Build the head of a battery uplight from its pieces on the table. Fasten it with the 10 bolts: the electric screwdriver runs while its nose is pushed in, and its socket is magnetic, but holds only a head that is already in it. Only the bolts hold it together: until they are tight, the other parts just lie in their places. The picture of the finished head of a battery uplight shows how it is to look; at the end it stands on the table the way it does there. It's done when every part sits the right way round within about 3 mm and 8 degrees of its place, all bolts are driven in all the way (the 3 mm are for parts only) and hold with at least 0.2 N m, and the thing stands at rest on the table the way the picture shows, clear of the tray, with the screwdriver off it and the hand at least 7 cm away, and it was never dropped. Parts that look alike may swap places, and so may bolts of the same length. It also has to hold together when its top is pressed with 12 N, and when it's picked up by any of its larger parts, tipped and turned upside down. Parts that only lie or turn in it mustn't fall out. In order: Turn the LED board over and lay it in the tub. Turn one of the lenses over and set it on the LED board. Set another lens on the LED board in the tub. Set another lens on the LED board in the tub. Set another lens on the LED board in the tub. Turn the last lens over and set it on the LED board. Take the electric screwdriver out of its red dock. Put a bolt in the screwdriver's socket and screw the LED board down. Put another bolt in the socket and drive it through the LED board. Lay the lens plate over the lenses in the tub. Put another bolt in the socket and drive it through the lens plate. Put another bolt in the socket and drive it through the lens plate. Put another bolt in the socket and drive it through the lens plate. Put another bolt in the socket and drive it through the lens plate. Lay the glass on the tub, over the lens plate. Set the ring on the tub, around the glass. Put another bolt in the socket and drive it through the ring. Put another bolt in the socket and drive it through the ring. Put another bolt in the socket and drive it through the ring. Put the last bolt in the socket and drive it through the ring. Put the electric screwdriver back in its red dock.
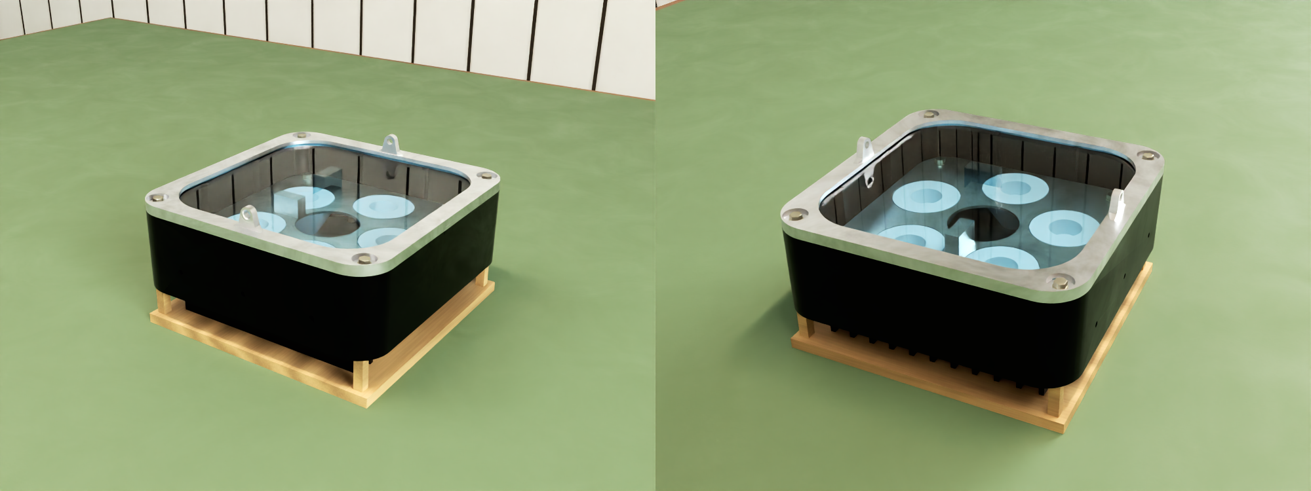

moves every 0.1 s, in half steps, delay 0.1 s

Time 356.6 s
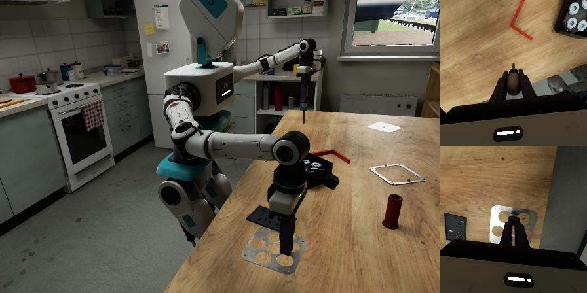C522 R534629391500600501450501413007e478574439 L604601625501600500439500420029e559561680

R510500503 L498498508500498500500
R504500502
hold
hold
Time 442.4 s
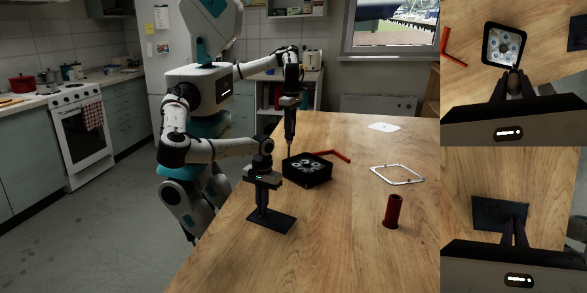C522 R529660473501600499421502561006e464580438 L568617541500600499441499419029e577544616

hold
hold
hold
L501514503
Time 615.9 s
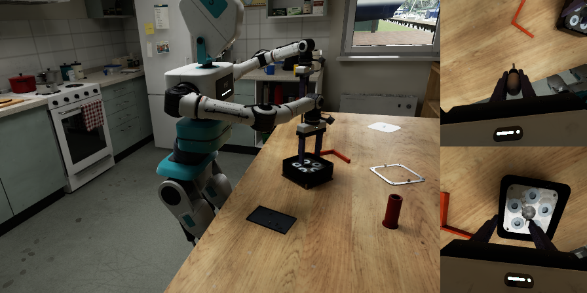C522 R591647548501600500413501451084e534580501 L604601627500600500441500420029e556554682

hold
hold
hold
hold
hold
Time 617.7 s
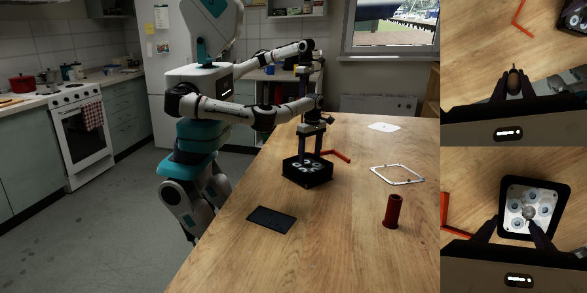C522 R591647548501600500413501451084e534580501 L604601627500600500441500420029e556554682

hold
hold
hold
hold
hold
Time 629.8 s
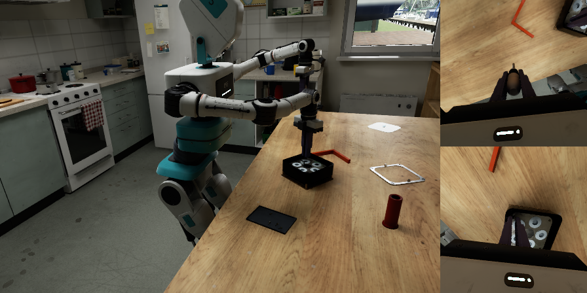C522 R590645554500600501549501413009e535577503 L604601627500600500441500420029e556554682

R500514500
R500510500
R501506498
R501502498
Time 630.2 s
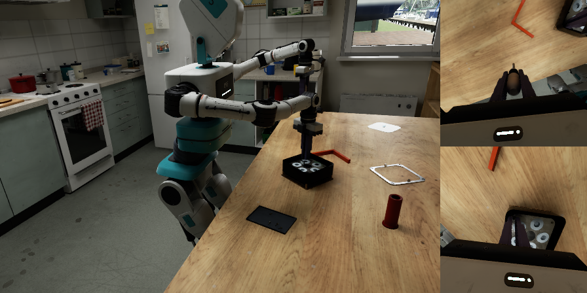C522 R590647554500600501549501413009e535578504 L604601627500600500441500420029e556554682

hold
R500500500500500500491
hold
hold
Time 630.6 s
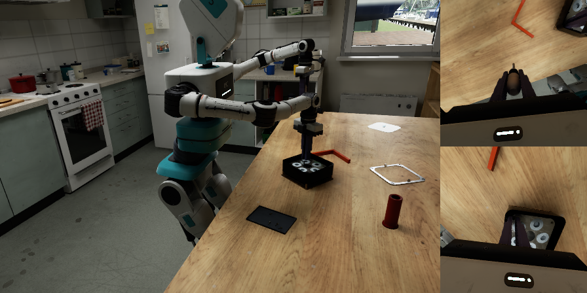C522 R590647554500600501549501413009e534578504 L604601627500600500441500420029e556554682

hold
hold
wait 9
R498498499
R498496499
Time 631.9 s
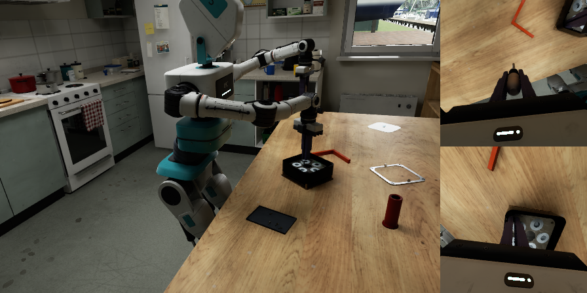C522 R590647554500600501549501413006e534578503 L603601627500600500441500420029e556554682

R498492499
R498488499
R500476500
R499466502
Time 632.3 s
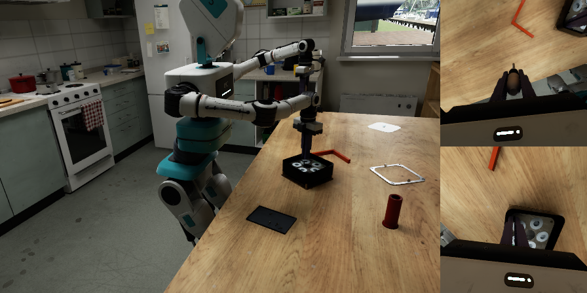C522 R589645554500600501549501413006e535576503 L604601627500600500441500420029e556554682

R496458498
R494454490
R486460476
R475472462
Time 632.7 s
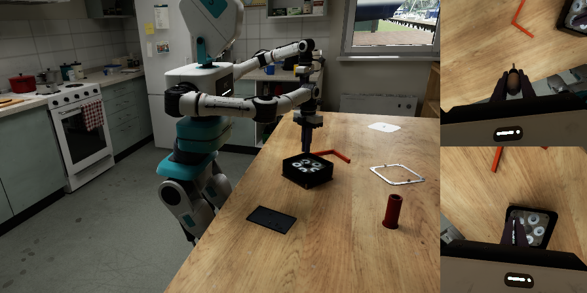C522 R588635552500600501549501413006e534572499 L604601627500600500441500420029e556554682

R462484443
R449492427
R443496417
R442500414
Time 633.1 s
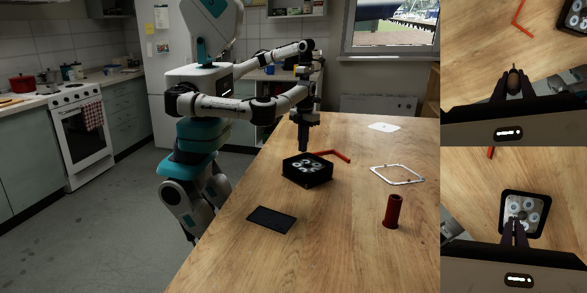C522 R579632539501600501549500413006e528572480 L604601627500600500441500420029e556554682

R444504415
R443508417
R442510419
R443512420
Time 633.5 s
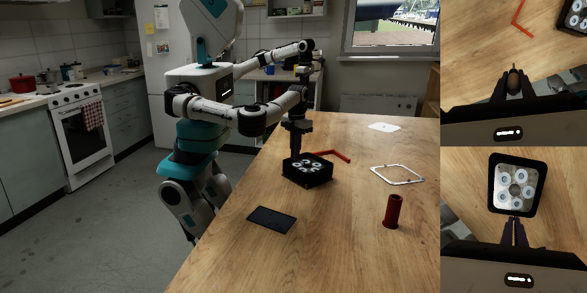C522 R567633520501600501549501413006e516573462 L604601627500600500441500420029e556554682

R445518420
R445524420
R445528420
R445530420
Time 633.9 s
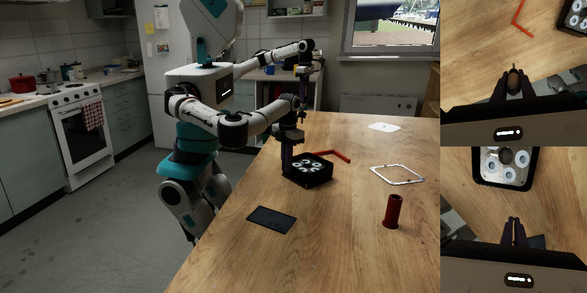C522 R555637503500600501549501413006e499575448 L604601627500600500441500420029e556554682

R445532420
R447532421
R447532421
R445532420
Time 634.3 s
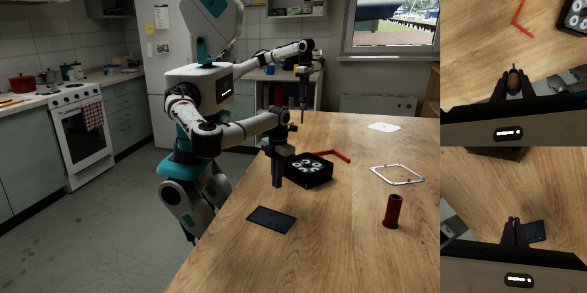C522 R543644485500600501549501413006e480576440 L603601627500600500441500420029e556554682

R448534424
R452536429
R461534442
R471530457
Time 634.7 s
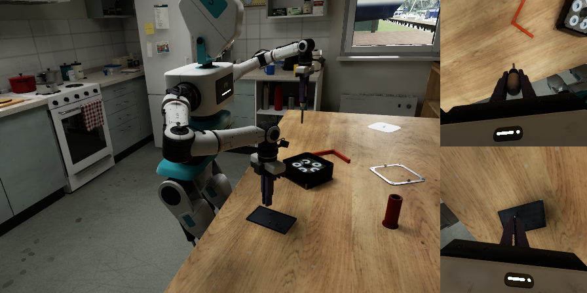C522 R532652469500600501549501413006e463576437 L603601627500600500441500420029e556554682

R482526474
R492520489
R497514496
R500510500
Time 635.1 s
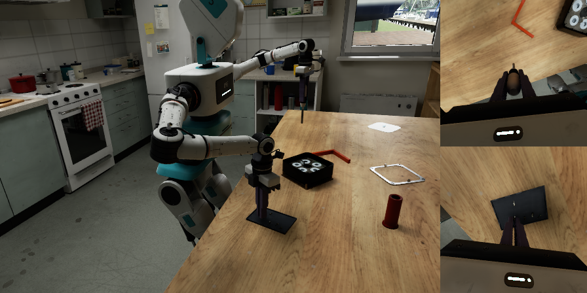C522 R528657464499600501549501413006e460576437 L603601627500600500441500420029e556554682

hold
hold
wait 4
R498502499
R498504499
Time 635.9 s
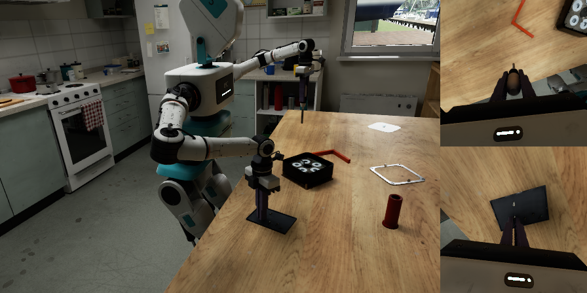C522 R528658464500600501549501413006e460577437 L604601627500600500441500420029e556554682

R497506501
R499506502500500500514
R499504502500500500506
hold
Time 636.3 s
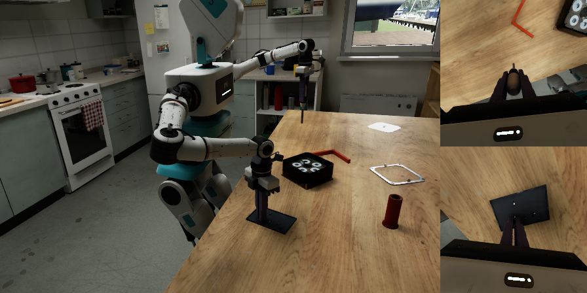C522 R528659464500600500549500413006e460577437 L603601627500600500441500420029e556554682

hold
hold
R500498500
R500494500
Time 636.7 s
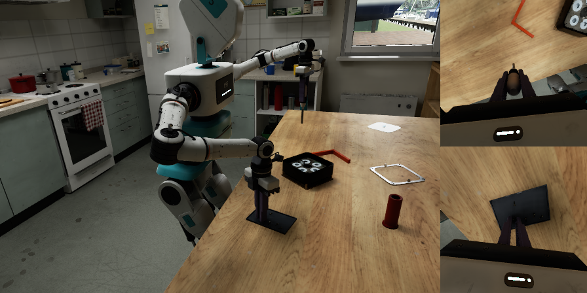C522 R528659464500600501549501413012e460577437 L603601627500600500441500420029e556554682

R499488497
R496482495
R491476495
R489472494
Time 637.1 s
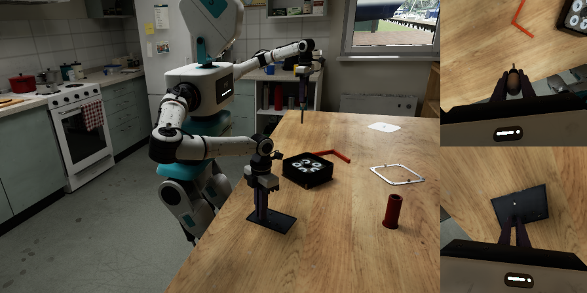C522 R527655464500600501549501413012e458576437 L604601627500600500441500420029e556554682

R487474491
R485476490
R488482493
R492488498
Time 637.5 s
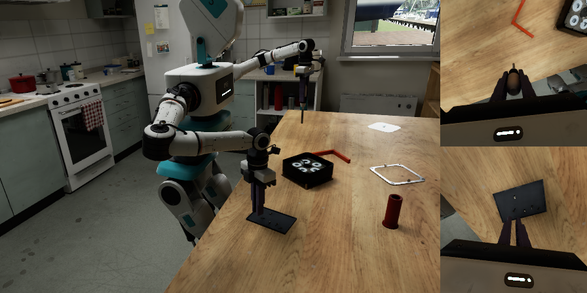C522 R524650462500600501549501413012e454573437 L603601627500600500441500420029e556554682

R496494498
hold
hold
hold
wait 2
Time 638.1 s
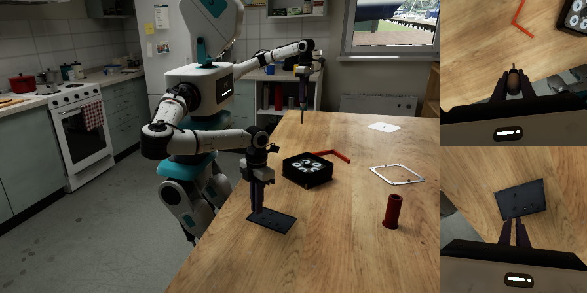C522 R524650462500600501549501413012e454573437 L604601627500600500441500420029e556554682

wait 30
R502500501500494500500
R504502502500482500503
R506502501500464500500
R508504502500446500500
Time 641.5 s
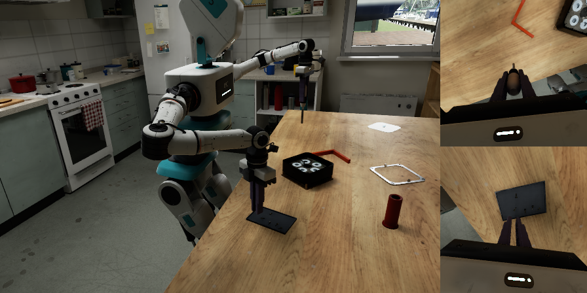C522 R525650462499600501561501421012e455573437 L604601627500600500441500420029e556554682

R509504505500428500500
R511506506500416500494
R512506504500410500500e516498500
R512504504500408500500
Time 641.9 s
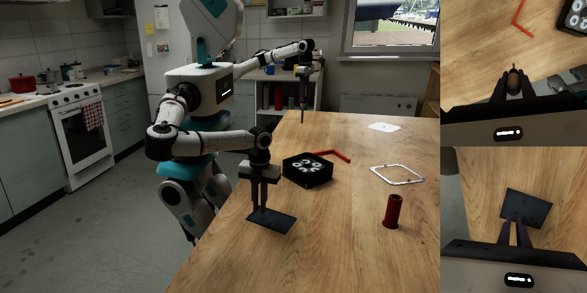C522 R527651463499600500595501470015e457574437 L603601627500600500441500420029e556554682

R511504506500408500500
R509506505499408502500
R510506503499408502500
R511506506500406500500
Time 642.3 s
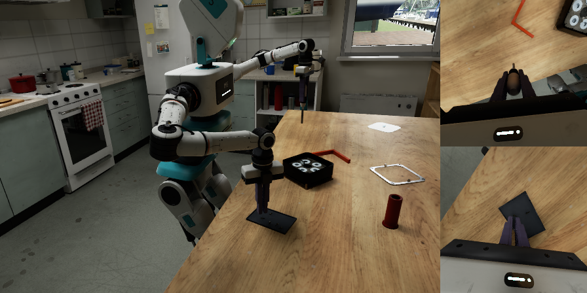C522 R530652465499600499592502539008e461575437 L604601627500600500441500420029e556555682

R511506506500406500500
R512506504500408500503e513496500
R512506504500408500503
R513504505500408500503
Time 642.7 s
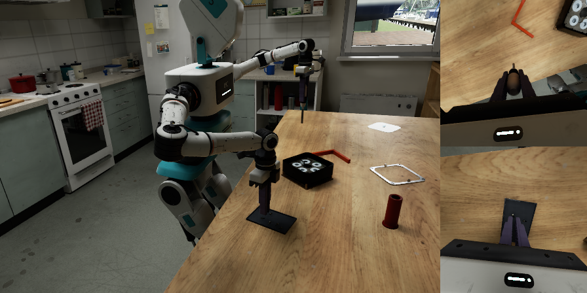C522 R532653466500600498544502590009e463574437 L604601627500600500441500420029e556554682

R511506506500416500500
R510504503500428500497
R506502501498446499500
R504500500498464499500
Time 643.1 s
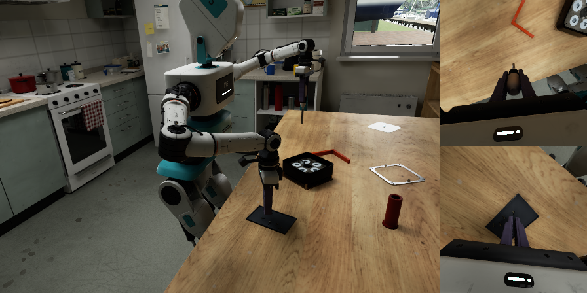C522 R534654467500600498491502600006e466575437 L604601627500600500441500420029e556554682

R502500501500480500500
hold
hold
hold
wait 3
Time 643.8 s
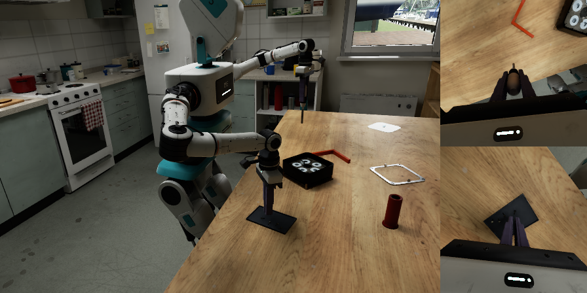C522 R534654467500600498482502598006e466575437 L604601627500600500441500420029e556554682

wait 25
R500502500
R496508498500502500500
R492514498
R490520497500504500500
R492522498
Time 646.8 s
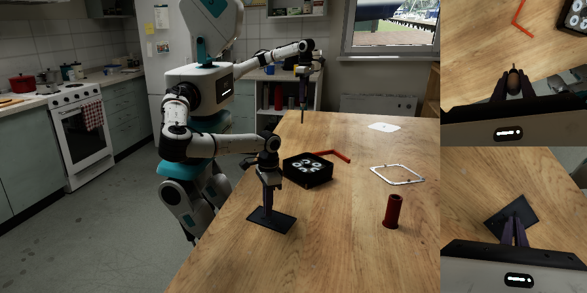C522 R533657467500600498483502599006e465576437 L604601627500600500441500420029e556554682

R496520500
R497514501
R499508502
R500504500
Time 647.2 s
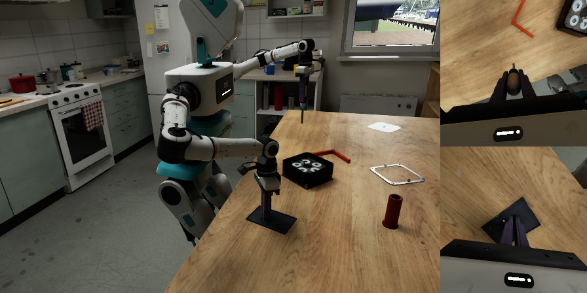C522 R532660467500600498485502599006e465577437 L604601627500600500441500420029e556554682

hold
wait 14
R500504500500502500494 L498496492
L493494483
R500500500 L487492466
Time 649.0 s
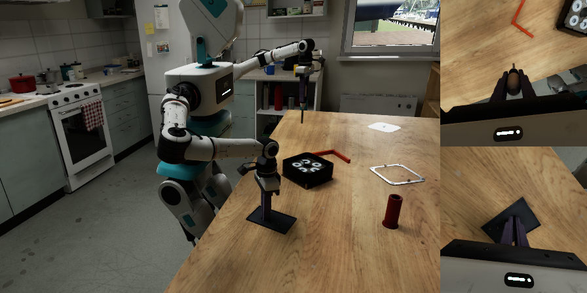C522 R532660467500600498485502599003e465577437 L603601626500600500441500420029e556554681

R501496498 L479488446
R502486501503504499500 L472486426e524478468
R504476509506510497500e492486498 L466484411497500501500
R508470518511522492500 L461482404
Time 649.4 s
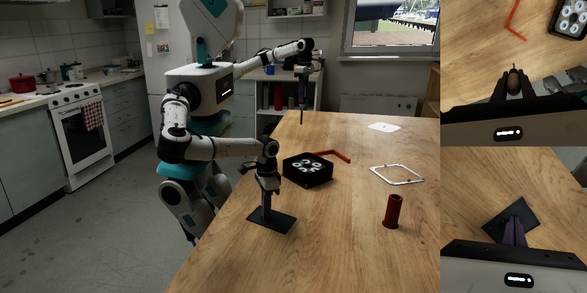C522 R532658467501600500488500599002e464576437 L598599612500600500441500420029e562549674

R513466530519536490500 L459482403
R517468543528548490500 L459482403
R522468553535560489500 L461480404
R524470556540566490500 L462480407e524470426
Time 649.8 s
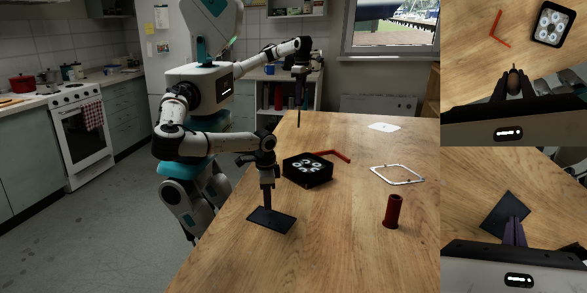C522 R536651475510598514518484597002e459574437 L589595591500600500441500420029e569544660

R523470558544564494500 L462480407
R524470556547562498500 L460480406
R527468555550562500500 L462480402
R527468555554560504500 L464482403e507470411
